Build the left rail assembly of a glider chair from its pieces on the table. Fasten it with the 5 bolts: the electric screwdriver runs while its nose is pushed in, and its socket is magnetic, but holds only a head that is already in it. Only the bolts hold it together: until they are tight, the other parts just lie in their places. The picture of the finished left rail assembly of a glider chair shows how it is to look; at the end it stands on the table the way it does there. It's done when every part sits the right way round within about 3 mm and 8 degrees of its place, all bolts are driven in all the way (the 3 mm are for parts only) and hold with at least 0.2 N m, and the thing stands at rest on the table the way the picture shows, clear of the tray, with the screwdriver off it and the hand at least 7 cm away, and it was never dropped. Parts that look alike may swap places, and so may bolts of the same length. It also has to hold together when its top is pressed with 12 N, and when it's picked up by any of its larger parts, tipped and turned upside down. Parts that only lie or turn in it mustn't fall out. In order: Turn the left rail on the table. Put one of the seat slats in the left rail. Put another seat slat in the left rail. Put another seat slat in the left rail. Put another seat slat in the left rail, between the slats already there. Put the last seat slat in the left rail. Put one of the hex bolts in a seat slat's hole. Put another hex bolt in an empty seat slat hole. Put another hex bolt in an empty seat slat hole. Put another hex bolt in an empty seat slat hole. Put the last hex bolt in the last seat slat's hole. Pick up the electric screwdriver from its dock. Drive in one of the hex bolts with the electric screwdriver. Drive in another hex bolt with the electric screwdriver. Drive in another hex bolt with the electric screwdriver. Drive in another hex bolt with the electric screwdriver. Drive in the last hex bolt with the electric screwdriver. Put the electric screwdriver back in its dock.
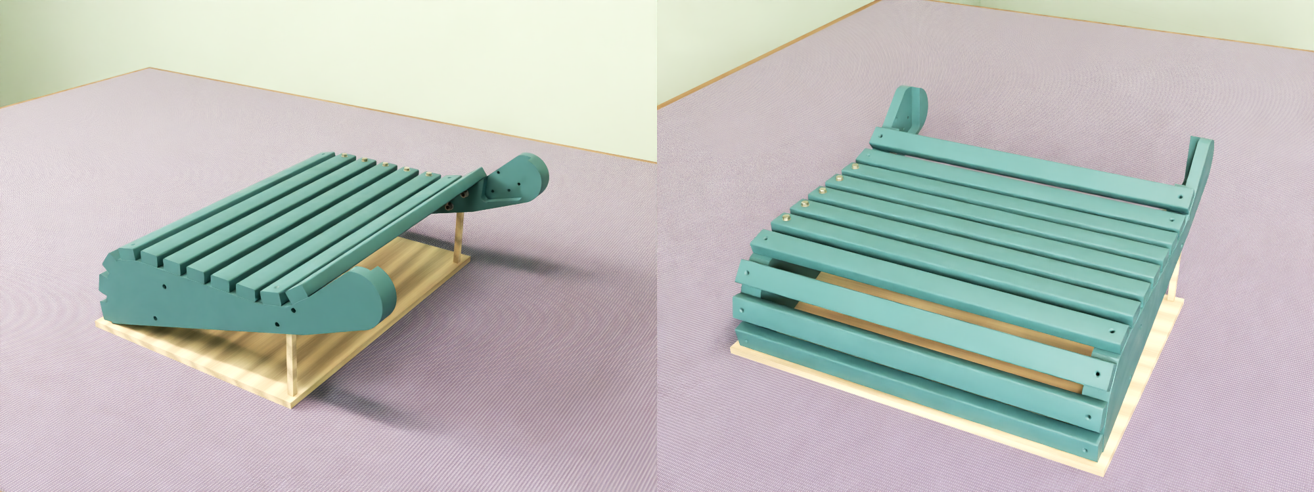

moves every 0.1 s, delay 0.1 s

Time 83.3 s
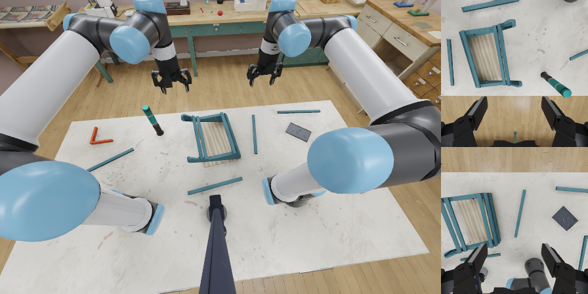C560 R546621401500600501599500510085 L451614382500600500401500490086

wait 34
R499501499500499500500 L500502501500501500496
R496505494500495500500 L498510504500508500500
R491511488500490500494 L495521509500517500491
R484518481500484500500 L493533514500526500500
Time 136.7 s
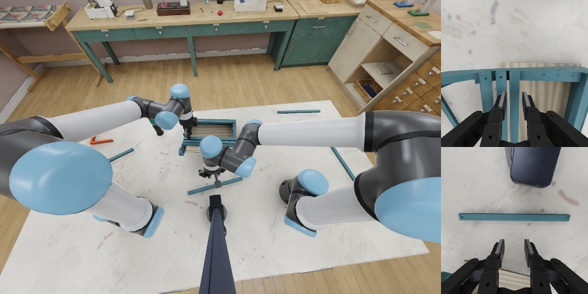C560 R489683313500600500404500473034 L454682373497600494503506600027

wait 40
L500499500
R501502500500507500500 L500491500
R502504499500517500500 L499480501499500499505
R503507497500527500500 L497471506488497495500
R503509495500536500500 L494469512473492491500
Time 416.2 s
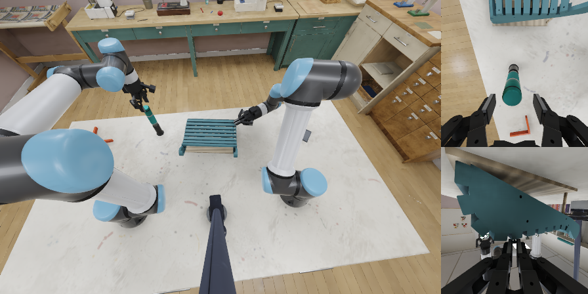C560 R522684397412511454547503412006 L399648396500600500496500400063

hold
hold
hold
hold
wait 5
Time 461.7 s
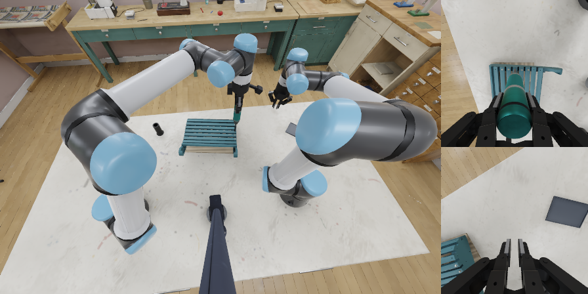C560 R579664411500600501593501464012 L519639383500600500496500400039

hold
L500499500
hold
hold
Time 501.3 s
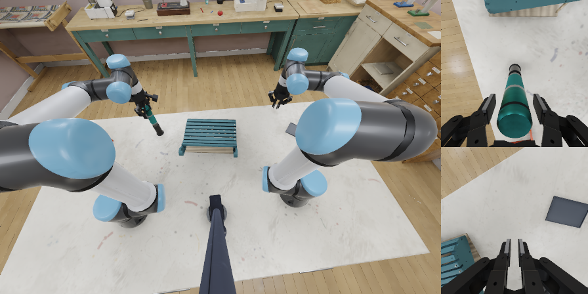C560 R579664411500600501593501464012 L397663398500600501496501400063

L500485500
L500476500
L500471500
L500472500
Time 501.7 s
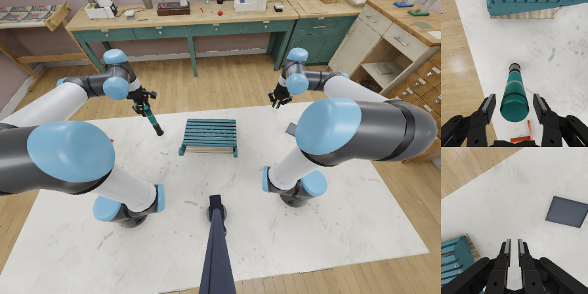C560 R579664411500600501593501464012 L397657398500600501496501400063

L500477500
L500482500
L500488500
L500494500
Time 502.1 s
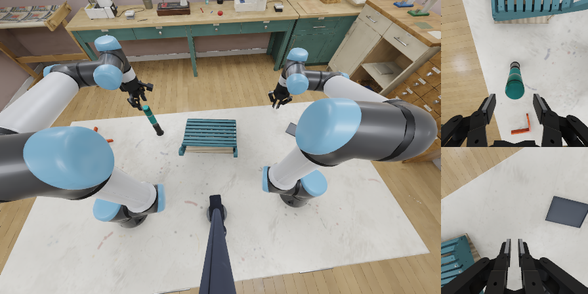C560 R579664411500600501593501464012 L397646398500600501496501400063

hold
hold
hold
hold
hold
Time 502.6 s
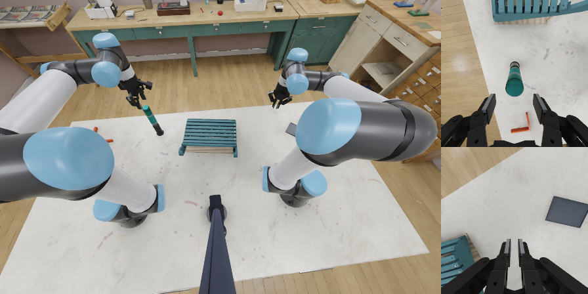C560 R579664411500600501593501464012 L397644398500600500496500400063

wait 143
R500500500500500500540
R500500500500500500540
R500500500500500500540
R500500500500500500511
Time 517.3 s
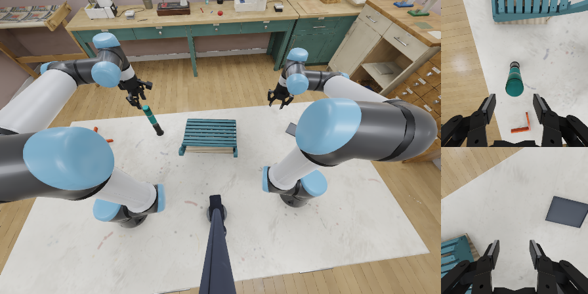C560 R579664411500600501593501464056 L397644398500600500496500400063

hold
hold
hold
hold
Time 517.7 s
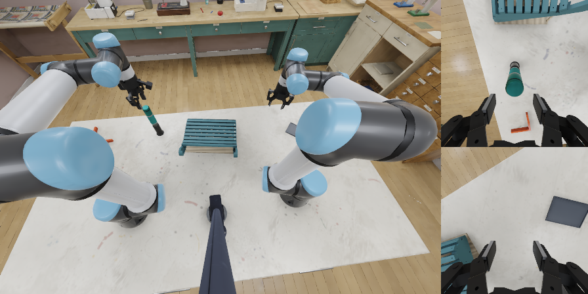C560 R579664411500600501593501464062 L397644398500600500496500400063

hold
hold
hold
hold
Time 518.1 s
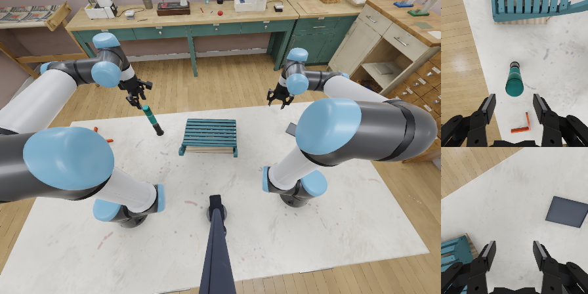C560 R579664411500600501593501464062 L397644398500600500496500400063

done
